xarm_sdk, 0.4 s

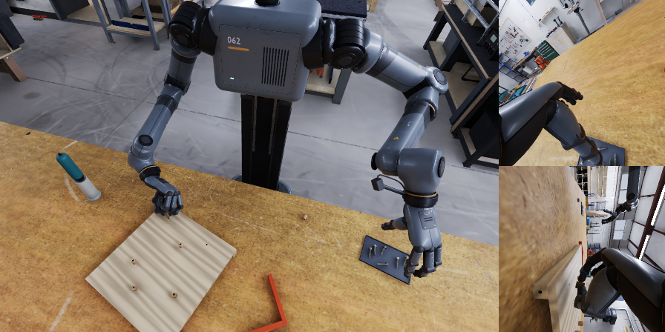R 461 -212 813, 77 17 -61, -4 97 22, 0, tips 18 34 108, 25 56 109, 6 45 63, -14 43 56. L 456 446 951, 0 0 -100, -90 -43 0, 96, tips 17 13 122, 29 -106 123, 6 -107 125, -18 -107 121. Base. Camera 780 136 1542, -63 -15 -76, -25 97 2
right.set_servo_cartesian([461.1, -211.8, 813.5, 160.2, 49.2, 167.3])
right.set_gripper_position(3)
right.move_thumb(17.5, 33.6, 108.0)
right.move_index(24.7, 56.0, 109.2)
right.move_middle(5.6, 44.9, 63.3)
right.move_ring(-13.6, 43.3, 56.0)
left.set_servo_cartesian([456.0, 446.0, 951.3, 179.8, -0.1, -64.6])
left.set_gripper_position(850)
left.move_thumb(16.9, 12.7, 121.9)
left.move_index(29.1, -106.0, 123.5)
left.move_middle(5.6, -106.9, 124.6)
left.move_ring(-18.0, -107.0, 121.0)
base.move(0.0, 0.0, 0.0)

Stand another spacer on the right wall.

right.set_servo_cartesian([461.6, -212.0, 803.9, 160.2, 49.2, 167.2])
right.set_gripper_position(0)
right.move_thumb(18.5, 39.7, 105.0)
right.move_index(24.8, 49.6, 105.5)
right.move_middle(5.6, 44.4, 63.7)
right.move_ring(-13.4, 42.7, 56.3)
left.set_servo_cartesian([456.0, 446.0, 951.2, 179.8, -0.1, -64.6])
